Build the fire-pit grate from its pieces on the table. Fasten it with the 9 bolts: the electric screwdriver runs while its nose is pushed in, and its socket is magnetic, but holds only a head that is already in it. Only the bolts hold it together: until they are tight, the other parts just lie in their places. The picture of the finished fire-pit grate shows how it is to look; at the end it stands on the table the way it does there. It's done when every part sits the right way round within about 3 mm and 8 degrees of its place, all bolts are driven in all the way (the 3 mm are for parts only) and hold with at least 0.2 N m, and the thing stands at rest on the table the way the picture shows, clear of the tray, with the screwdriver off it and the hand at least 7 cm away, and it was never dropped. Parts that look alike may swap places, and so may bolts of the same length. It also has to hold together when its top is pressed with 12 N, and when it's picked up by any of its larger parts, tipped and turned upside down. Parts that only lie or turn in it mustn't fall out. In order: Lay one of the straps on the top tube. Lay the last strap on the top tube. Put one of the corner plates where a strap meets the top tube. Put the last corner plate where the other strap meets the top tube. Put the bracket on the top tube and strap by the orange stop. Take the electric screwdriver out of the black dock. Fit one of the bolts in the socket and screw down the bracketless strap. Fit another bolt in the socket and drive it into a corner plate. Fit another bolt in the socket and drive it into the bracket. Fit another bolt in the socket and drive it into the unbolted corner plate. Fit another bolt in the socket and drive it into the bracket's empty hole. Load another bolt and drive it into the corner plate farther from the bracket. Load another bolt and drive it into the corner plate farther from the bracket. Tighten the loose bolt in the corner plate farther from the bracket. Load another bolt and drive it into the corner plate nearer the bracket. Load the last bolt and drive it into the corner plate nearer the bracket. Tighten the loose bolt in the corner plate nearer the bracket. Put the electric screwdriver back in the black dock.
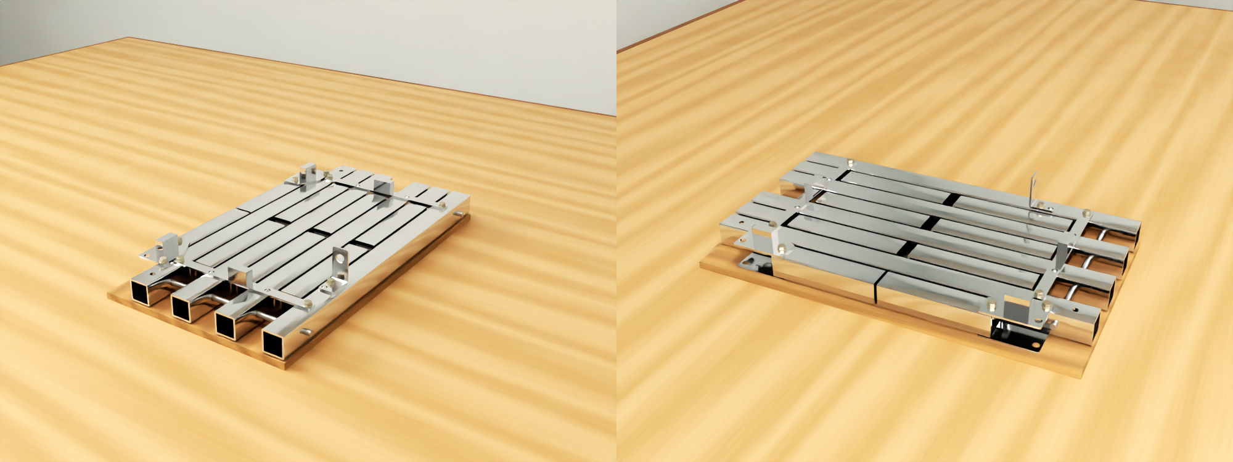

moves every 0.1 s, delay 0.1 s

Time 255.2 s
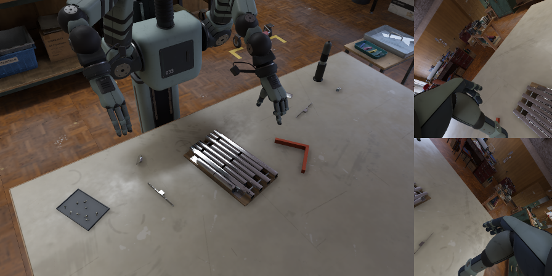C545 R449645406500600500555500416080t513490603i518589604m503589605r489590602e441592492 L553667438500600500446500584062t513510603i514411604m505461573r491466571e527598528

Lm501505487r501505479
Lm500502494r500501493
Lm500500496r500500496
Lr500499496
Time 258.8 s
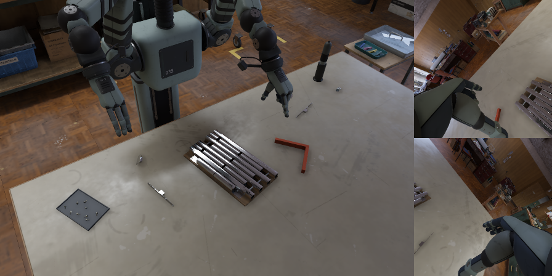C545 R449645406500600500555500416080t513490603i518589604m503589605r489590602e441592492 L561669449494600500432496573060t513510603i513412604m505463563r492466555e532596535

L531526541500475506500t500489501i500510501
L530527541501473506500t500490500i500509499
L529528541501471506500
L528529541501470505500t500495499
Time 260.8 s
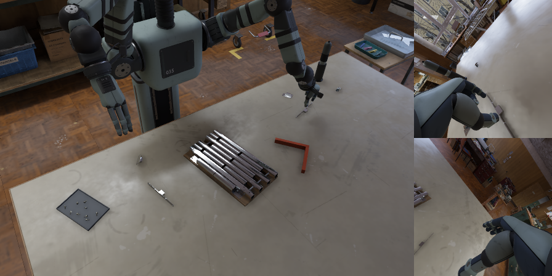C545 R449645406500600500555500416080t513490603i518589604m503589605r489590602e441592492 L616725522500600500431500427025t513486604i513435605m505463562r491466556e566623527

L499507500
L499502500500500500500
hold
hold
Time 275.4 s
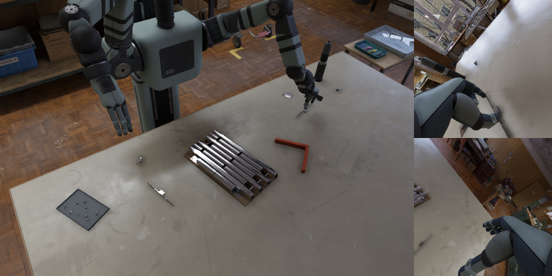C545 R450645406500600500555500416080t513490603i518589604m503589605r489590602e442592492 L616725523500600500432500427025t513487604i513435605m505463562r491466556e566622527

L499499501
L499509501
L500511500
L499508500
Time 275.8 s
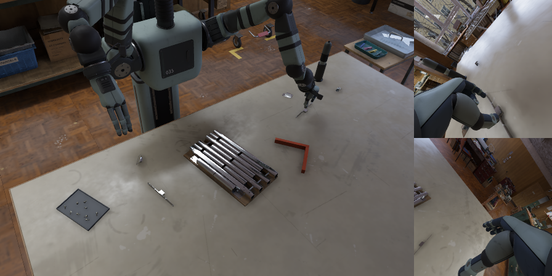C545 R449645406500600500555500416080t513490603i518589604m503589605r489590602e442592492 L616727523500600500432500427025t513487604i513435605m505463562r491466556e567624526

hold
hold
hold
hold
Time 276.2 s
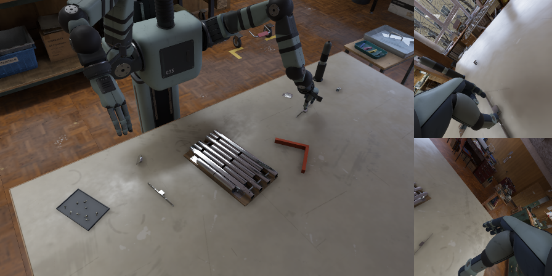C545 R449645406500600500555500416080t513490603i518589604m503589605r489590602e441592492 L616728523500600500432500427025t513487604i513435605m505463562r491466556e567624526

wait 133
L500493501
L500484500
L499486500
L498499500
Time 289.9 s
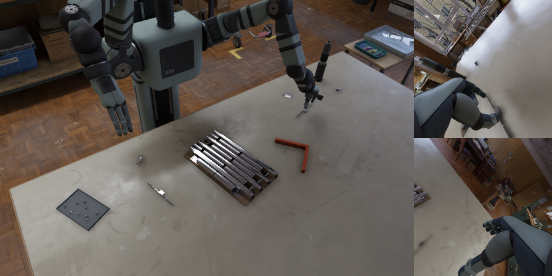C545 R450645406500600500555500416080t513490603i518589604m503589605r489590602e441592492 L616724522501600500432500427025t513487604i513435605m505463562r491466556e566622527

L498509500
L499511500
L500508500
hold
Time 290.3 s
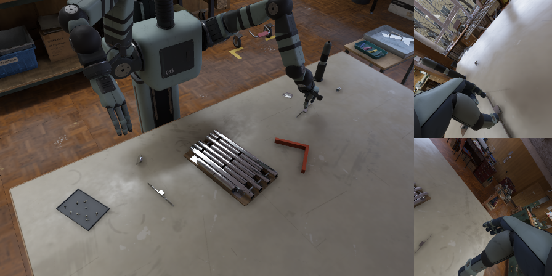C545 R450645406500600500555500416080t513490603i518589604m503589605r489590602e442592492 L616728522500600500432500427025t513487604i513435605m505463562r491466556e567624526

L499500501
hold
hold
hold
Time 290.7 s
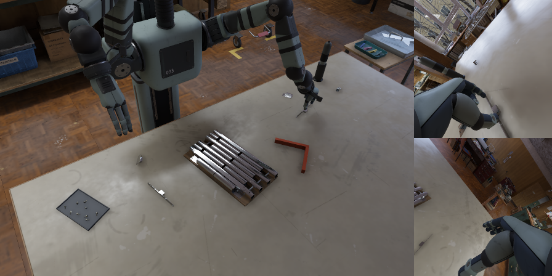C545 R449645406500600500555500416080t513490603i518589604m503589605r489590602e441592492 L616728522500600500432500427025t513487604i513435605m505463562r491466556e567624526

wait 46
L499502501
L498507501
L498511501
L499512501
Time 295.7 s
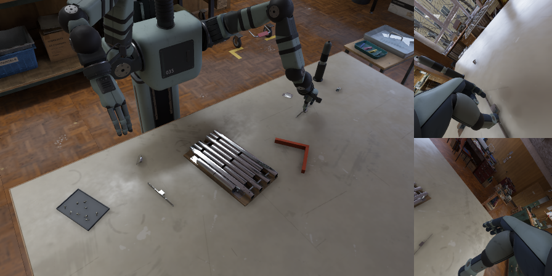C545 R449645406500600500555500416080t513490603i518589604m503589605r489590602e442592492 L615731523500600500432500427025t513487604i513435605m505463562r491466556e568626525

L499511501
L499508501
L499505501
L497502502
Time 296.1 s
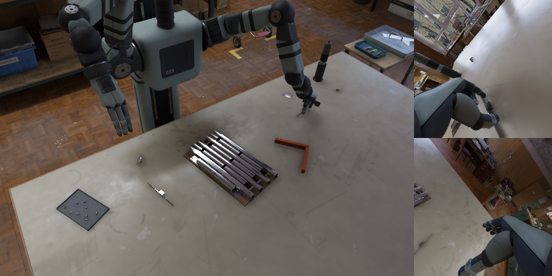C545 R449645406500600500555500416080t513490603i518589604m503589605r489590602e442592492 L615735523500600500432500427025t513487604i513435605m505463562r491466556e569629524

L496500503
L496498504
L496497504
L495498505
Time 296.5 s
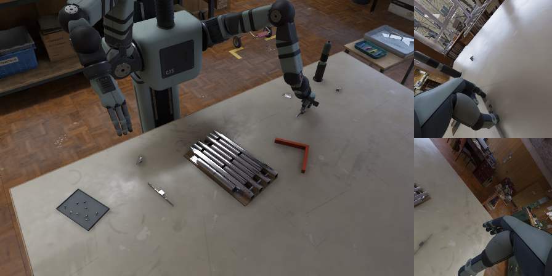C545 R449645406500600500555500416080t513490603i518589604m503589605r489590602e441592492 L614735524500600500432500427025t513487604i513435605m505463562r491466556e569628525

L495499505
L495499505
L496497503
L498492502
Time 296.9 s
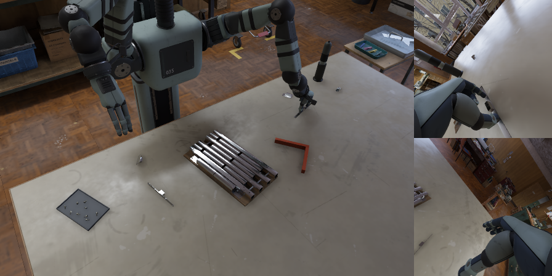C545 R449645406500600500555500416080t513490603i518589604m503589605r489590602e441592492 L612734525500600500432500427025t513487604i513435605m505463562r491466556e569627526

L499485501
L499480500
L500478500
L500479500
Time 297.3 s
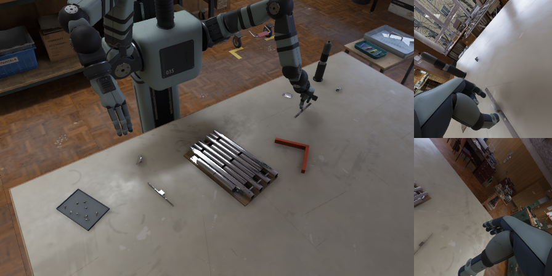C545 R449645406500600500555500416080t513490603i518589604m503589605r489590602e442592492 L612727525501600500432500427025t513487604i513435605m505463562r491466556e566622528

L499485500
L499492500
hold
hold
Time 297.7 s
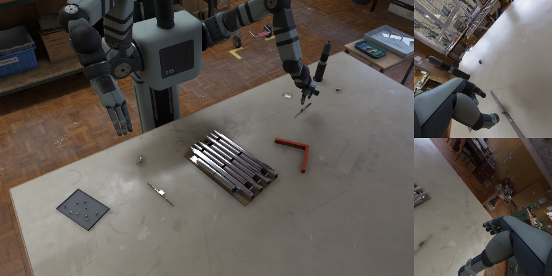C545 R449645406500600500555500416080t513490603i518589604m503589605r489590602e442592492 L612723525500600500432500427025t513487604i513435605m505463562r491466556e565619529

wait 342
Lt500501500i500499500m500500501
Lt500505501i501493502m499500509
Lt500513501i503486501m499490527
Lt500519500i504480500m499466540
Lt500519498i505484498m500454533
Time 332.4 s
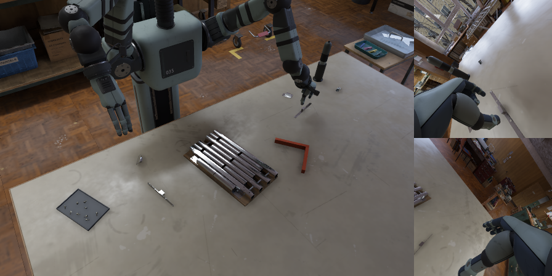C545 R449645406500600500555500416080t513490603i518589604m503589605r489590602e442592492 L612723525500600500432500427039t513495606i514425607m504461579r491466556e565619529

Lm501457518
Li503495499m501474503
Lm501488500
hold
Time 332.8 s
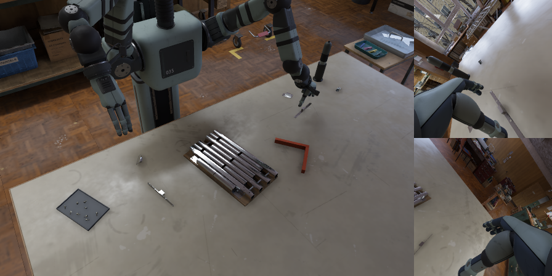C545 R449645406500600500555500416080t513490603i518589604m503589605r489590602e442592492 L612723525500600500432500427081t512510603i519411604m505414606r491466556e565619529

hold
Lm500499500
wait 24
L499495501499497501500
L499489501499493501500
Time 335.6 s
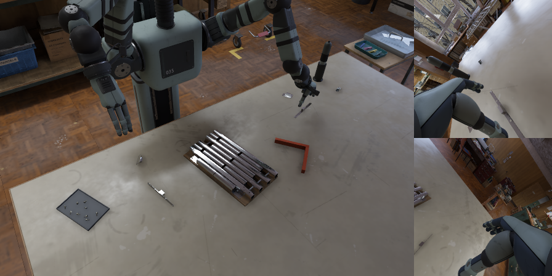C545 R449645406500600500555500416080t513490603i518589604m503589605r489590602e442592492 L612722525500600499434499425081t513511603i520411604m505411605r491466556e565619530

L499488501498487501500
L499490501497480501500
L500495501497474502500t500496501i500504501m500504500
L501499500497471502500t500493501i500507501m500507500
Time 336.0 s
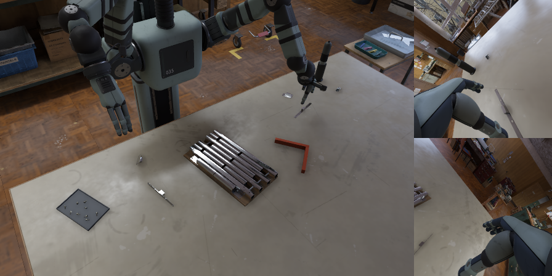C545 R449645406500600500555500416080t513490603i518589604m503589605r489590602e442592492 L612719525499600496455496411081t513510603i520411604m505411605r491466556e565619531

L501502500498470502500t500490501i500510501m500510500
L500503501499470501500t500489500i500510500m500511500
L499504501499470501500t500489500i500510500m500511500
L498504500500470501500t500489500i500511500m500511500
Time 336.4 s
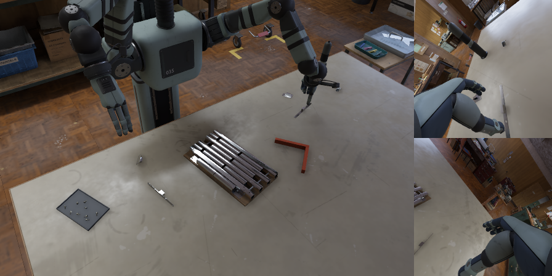C545 R449645406500600500555500416080t513490603i518589604m503589605r489590602e442592492 L613720525499600493497493400061t513498604i519424605m505424605r491466556e570626529

L498504500501470502500t500489500i501511500m500511500
L499504500502471501500t500488500i501511500m500512500
L500504500503472501500t500488500i500511500m500512500
L499505501504473502500t500490500i500505500m500505500
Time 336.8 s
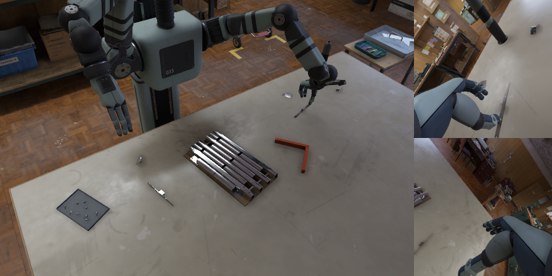C545 R449645406500600500555500416080t513490603i518589604m503589605r489590602e441592492 L613722525500600495539496408034t513484604i520437606m505438606r491466556e573635525

L499505500504475502500t500497500i500506500m500505500
L500504499504478502500t500497500m500503500
L500504500504482501500t500497499i500504499m500504499r500500499
L499506500504486501500t501484496i499509498m500509497r500500498
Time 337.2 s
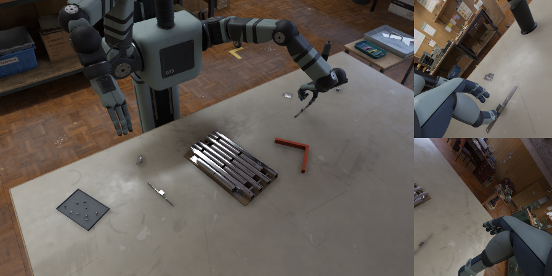C545 R450645406500600500555500416080t513490603i518589604m503589605r489590602e441592493 L613724525498600501567502425024t513479604i520443605m505443605r491466556e574647520

L498508501503490501500t503474491i498513496m499513495r500500497
L498510501t502479492
L499509501t499511503i501494502m500494502r500500501
Lt498518506
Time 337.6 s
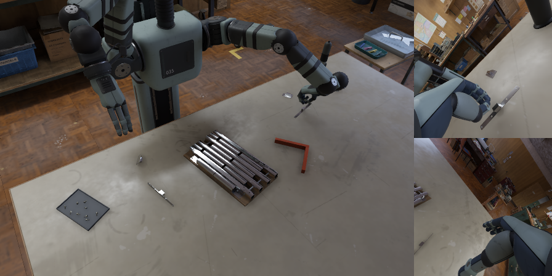C545 R449645406500600500555500416080t513490603i518589604m503589605r489590602e441592493 L613728525497600504573505432000t514461599i519452603m504453602r492466553e574653519

hold
hold
Li500499500
hold
hold
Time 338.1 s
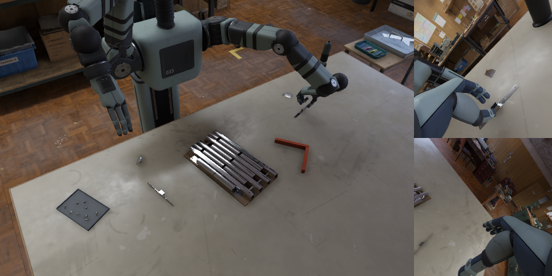C545 R449645406500600500555500416080t513490603i518589604m503589605r489590602e441592493 L613729525497600503573505432022t512478605i520444606m505443605r491466555e574653519

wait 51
L498503501
L498508501
L499511501
L499512501
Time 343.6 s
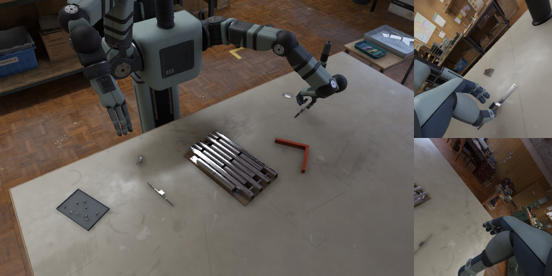C545 R449645406500600500555500416080t513490603i518589604m503589605r489590602e441592493 L613732525497600503573505432022t512478605i520444606m505443605r491466555e575655519

L498511501500499500500
L498508501
L499505500
hold
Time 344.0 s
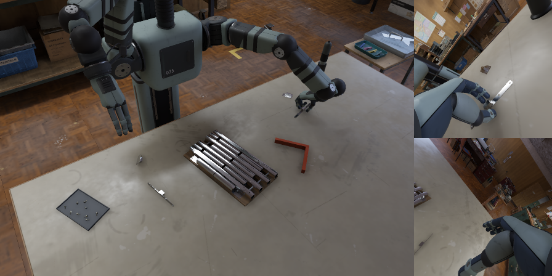C545 R449645406500600500555500416080t513490603i518589604m503589605r489590602e441592493 L613735525497600503573505432022t512478604i520444606m505443605r491466555e575658519

hold
Lt500499500i500501500
Lt500497500i500504500m500503500
Li500502500m500501500
Lt501492498i499504499m500503499r500500499
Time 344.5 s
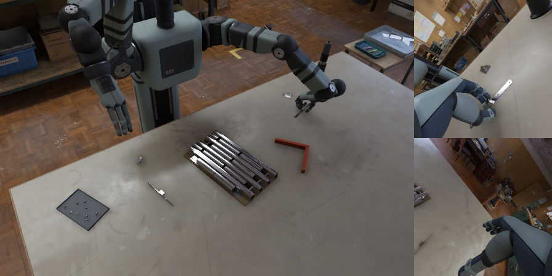C545 R449645406500600500555500416080t513490603i518589604m503589605r489590602e442592492 L613735525497600503573505432019t513477605i520446606m505445605r491466555e575658519

Lt501486496i499506498m500505498r500500497
Lt501485496i499507498m500506498
hold
L498499501m500503499r500500498
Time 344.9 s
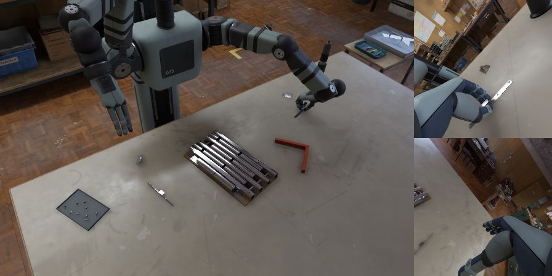C545 R449645406500600500555500416080t513490603i518589604m503589605r489590602e441592493 L613736525497600503573505432004t513466602i519450604m505449603r492466552e575658519

Li499505499m500503499r500500498
Lt501493497m500504499r500500498
Li499506498r500500498
Lr500499498
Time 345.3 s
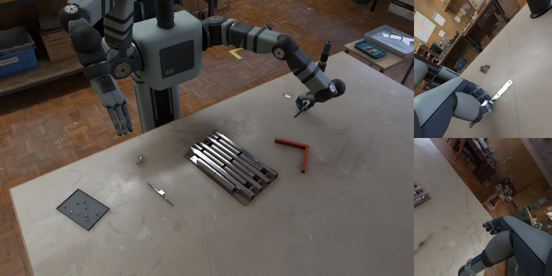C545 R449645406500600500555500416080t513490603i518589604m503589605r489590602e441592493 L613736525497600503573505432004t513466602i519450605m505450604r492466550e575658519

Lr500499498
Lt501492498r500499498
hold
Lr500499499
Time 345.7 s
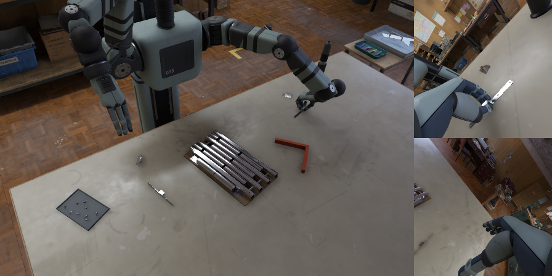C545 R449645406500600500555500416080t513490603i518589604m503589605r489590602e441592493 L613736525497600503573505432004t513467603i519451604m505450604r491465548e575658519

Lt501491497m500504499r500499499
L499496501
L499490501
L499484501
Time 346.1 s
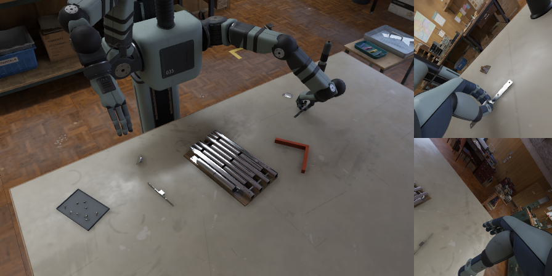C545 R450645406500600500555500416080t513490603i518589604m503589605r489590602e441592493 L613733525497600503573505432004t513467603i519451604m505450604r491464547e575657519

L498481501t501490496
L498481500
L499484500m499505498
L499489501
